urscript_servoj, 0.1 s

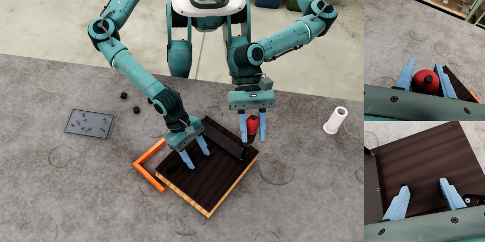R joints 76 35 -85 74 -100 45 0, 651 -136 826, 48 39 -78, 63 -78 0, 56. L joints 89 6 -80 67 -143 71 63, 694 -6 1005, 81 -1 -59, -2 -100 -1, 34. Torso joints 310. Base. Camera 1154 -239 1830, -54 6 -84, 10 100 0
servoj([1.3256, 0.6108, -1.4818, 1.2889, -1.7494, 0.7906, -0.0027]) # right
rq_move(126) # right
servoj([1.5495, 0.1055, -1.3911, 1.1619, -2.4922, 1.2345, 1.0954]) # left
rq_move(175) # left
set_torso([0.310])
set_base([0.000, 0.000, 0.0000])

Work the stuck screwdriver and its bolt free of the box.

servoj([1.3085, 0.5924, -1.4951, 1.2551, -1.7467, 0.7934, -0.0183]) # right
rq_move(125) # right
servoj([1.5651, 0.0965, -1.3764, 1.1414, -2.4768, 1.2348, 1.0807]) # left
rq_move(231) # left
set_base([0.000, 0.000, 0.0001])
